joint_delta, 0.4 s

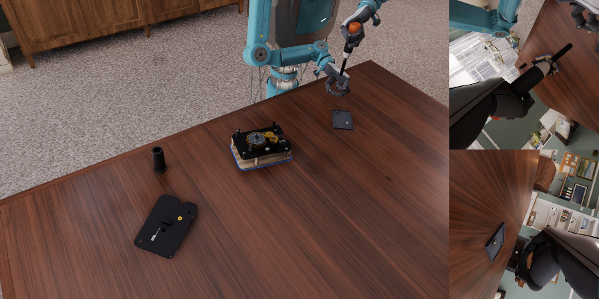R joints 31 27 -75 109 -45 -87 20, 465 -160 842, 57 -71 -40, 80 59 10, 0, tips 18 38 106, 19 52 108, 7 45 63. L joints 87 10 -82 98 51 -33 -59, 506 -187 1098, 82 -50 -27, 56 79 24, 0, tips 37 -65 102, 20 -34 74, 6 -34 72. Torso joints 309. Base. Camera 1154 -1163 1698, -58 39 -72, 56 83 0

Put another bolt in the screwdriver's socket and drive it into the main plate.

R515545432511442525452500t501503498i501496497m500500500 L504488498494508500497500t497491495i502488481m501491479 T501
